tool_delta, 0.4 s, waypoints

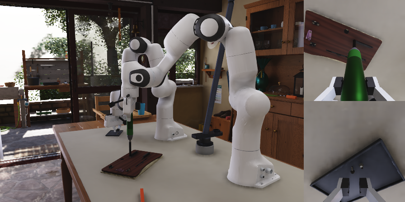R -255 456 1815, -1 100 0, -67 -1 -74, 15. L -116 265 1297, -3 100 0, 7 1 100, 33. Camera 487, 0 14 99, 100 1 0

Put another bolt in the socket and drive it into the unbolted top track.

R500500500500500500500 L500500506500500500467
